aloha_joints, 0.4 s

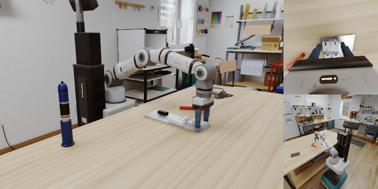R joints 103 60 42 0 78 -10, -106 -717 782, 0 0 -100, -100 6 0, 66. Torso joints 306. Base. Camera -979 -1077 1147, 75 61 -25, 63 -78 0
[1.799, 1.043, 0.734, 0.000, 1.361, -0.167, 0.60, 0.306, 0.000, 0.000, 0.000]

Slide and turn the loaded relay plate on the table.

[1.799, 1.044, 0.734, 0.000, 1.360, -0.167, 0.23, 0.306, 0.000, 0.000, 0.000]
